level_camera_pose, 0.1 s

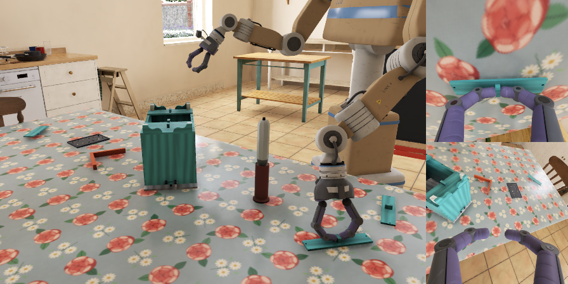R -93 195 1430, -65 74 -16, -48 -24 84, 24, tips 0 -20 130, 0 20 130. L 279 489 686, 5 94 -34, 99 1 16, 3, tips 0 12 129, 0 -8 130. Base. Camera 494, 0 33 94, 100 1 0
R477549607435574484452476584024t500500500i500500500 L570622421505594466599501516003t500500500i500500500 B500500500

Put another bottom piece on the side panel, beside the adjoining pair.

Ri500501500 L570619422504594466599502517000t500496498i500507497
